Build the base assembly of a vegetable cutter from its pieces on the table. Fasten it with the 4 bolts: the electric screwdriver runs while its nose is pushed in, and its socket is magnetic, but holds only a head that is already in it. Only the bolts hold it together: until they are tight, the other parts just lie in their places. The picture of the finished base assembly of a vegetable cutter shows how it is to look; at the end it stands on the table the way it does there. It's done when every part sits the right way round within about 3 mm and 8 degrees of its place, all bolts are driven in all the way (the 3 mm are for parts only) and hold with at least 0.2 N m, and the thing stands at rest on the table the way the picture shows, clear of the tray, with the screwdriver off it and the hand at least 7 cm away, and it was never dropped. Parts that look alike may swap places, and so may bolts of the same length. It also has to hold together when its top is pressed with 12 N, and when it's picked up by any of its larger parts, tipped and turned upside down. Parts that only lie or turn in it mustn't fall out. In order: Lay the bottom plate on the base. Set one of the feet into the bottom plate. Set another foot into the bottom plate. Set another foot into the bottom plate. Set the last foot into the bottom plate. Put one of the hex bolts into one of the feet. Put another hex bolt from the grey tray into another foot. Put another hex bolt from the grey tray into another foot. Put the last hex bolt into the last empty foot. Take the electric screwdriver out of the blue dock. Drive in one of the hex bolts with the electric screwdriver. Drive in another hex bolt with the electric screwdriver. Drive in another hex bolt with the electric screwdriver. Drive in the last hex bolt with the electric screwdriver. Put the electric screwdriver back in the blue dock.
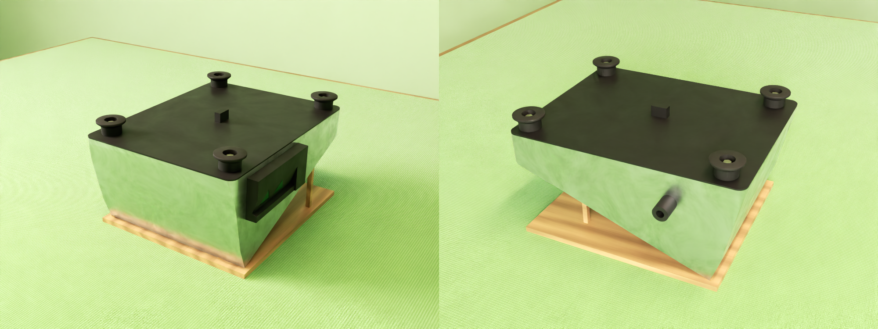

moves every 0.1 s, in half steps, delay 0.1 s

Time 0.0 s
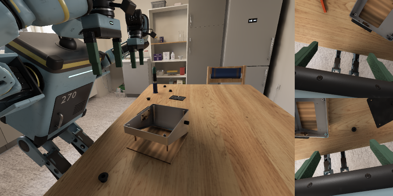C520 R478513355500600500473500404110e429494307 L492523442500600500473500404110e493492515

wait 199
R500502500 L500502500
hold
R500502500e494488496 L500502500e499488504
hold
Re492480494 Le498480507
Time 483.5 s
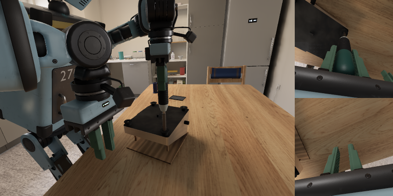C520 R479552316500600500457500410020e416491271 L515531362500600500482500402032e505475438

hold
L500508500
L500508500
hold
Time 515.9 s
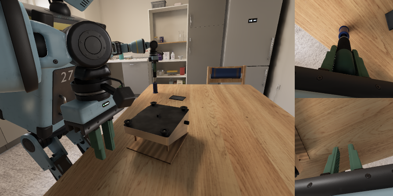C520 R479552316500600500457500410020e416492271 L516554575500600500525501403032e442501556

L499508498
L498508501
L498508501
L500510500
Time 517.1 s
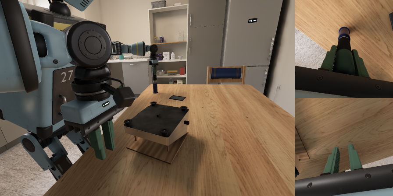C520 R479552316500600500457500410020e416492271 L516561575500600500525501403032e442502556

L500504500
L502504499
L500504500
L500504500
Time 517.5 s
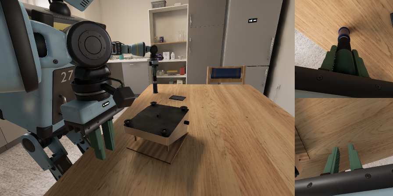C520 R479552316500600500457500410020e416492271 L516563575499600500525500403032e442501556

L500504500
L500498500
hold
hold
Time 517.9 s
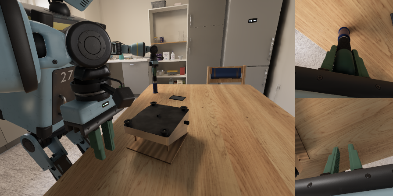C520 R479552316500600500457500410020e416492271 L516563575500600501525501403032e442501556

hold
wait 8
L502500499500500500525
hold
hold
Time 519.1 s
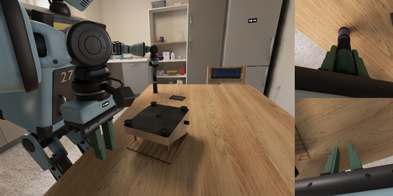C520 R479552316500600500457500410020e416492271 L516563575500600500525500403039e442501556

hold
hold
hold
L498498501
L498490501
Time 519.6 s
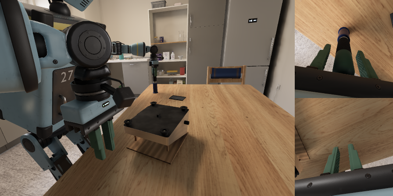C520 R479552316500600500457500410020e416492271 L516563575500600500525500403057e442501556

L500476500
L500458500
L500444500
L500430500
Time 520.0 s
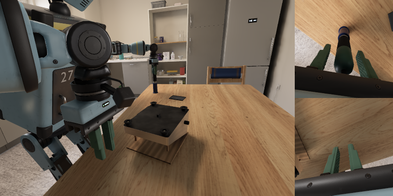C520 R479552316500600500457500410020e416492271 L516558575500600500525500403057e441501556

L500424500
L502432499
L503444501
L500460500
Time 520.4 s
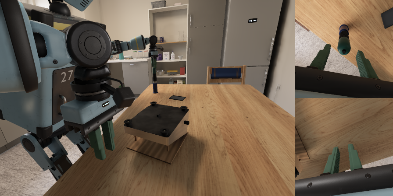C520 R479552316500600500457500410020e416492271 L516543575500600500525500403057e442499556

L500476500
L500490500
hold
hold
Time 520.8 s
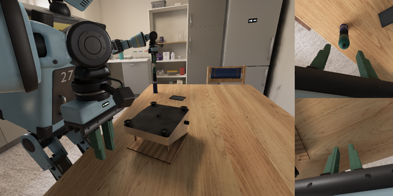C520 R479552316500600500457500410020e416492271 L516537575500600500525500403057e444498556

hold
hold
hold
hold
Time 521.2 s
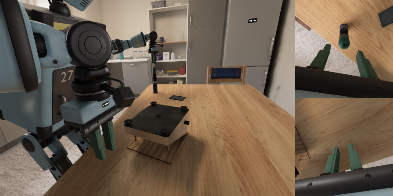C520 R479552316500600500457500410020e416492271 L516537575500600500525500403057e444498556

hold
hold
hold
hold
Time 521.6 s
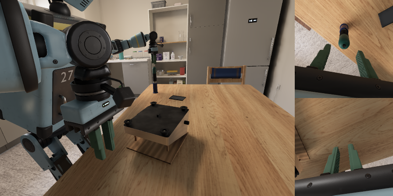C520 R479552316500600500457500410020e416492271 L516537575500600500525500403057e444498556

done
